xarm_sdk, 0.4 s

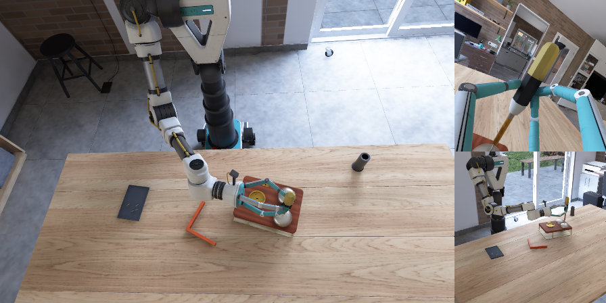R 645 275 1007, 27 96 9, 96 -26 -5, 19, tips 0 -23 198, 4 11 195, -4 11 195. Base. Camera 908 167 1808, -49 -9 -86, -2 100 -9
arm.set_servo_cartesian([645.3, 274.8, 1007.0, -27.7, -84.4, -77.7])
arm.set_gripper_position(90)
arm.move_thumb(0.0, -22.9, 198.4)
arm.move_index(3.6, 11.5, 195.0)
arm.move_middle(-3.7, 11.5, 194.7)
base.move(0.0, 0.0, 0.0)

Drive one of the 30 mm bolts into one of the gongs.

arm.set_servo_cartesian([646.3, 273.8, 1009.8, -27.1, -84.3, -78.3])
arm.set_gripper_position(94)
arm.move_thumb(1.0, 9.3, 186.5)
arm.move_index(-17.3, -9.4, 182.1)
arm.move_middle(16.4, -9.4, 181.7)
base.move(0.0, -0.1, 0.0)
